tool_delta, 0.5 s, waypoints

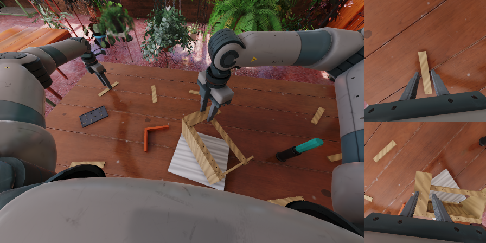R 102 415 298, 0 100 0, 45 0 -90, 44. L -516 580 655, 0 100 0, 83 0 -56, 40. Base. Camera 612, 0 85 53, 100 0 0

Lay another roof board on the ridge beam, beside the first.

R500500500 L500499517500500500500 B500500500
